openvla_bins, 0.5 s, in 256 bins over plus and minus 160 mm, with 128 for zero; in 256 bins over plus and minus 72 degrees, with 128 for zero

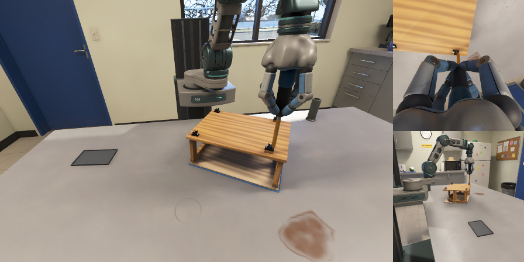R 207 -58 436, 6 88 46, 41 40 -82, 16, tips 0 -17 154, 17 0 155, 0 18 155, -17 0 155. Base. Camera 448, -4 -86 -51

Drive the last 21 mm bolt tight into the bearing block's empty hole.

128 129 128 128 128 128 2 128 128 128 128 128 128 128 128 128 128 128 128 128 128 128
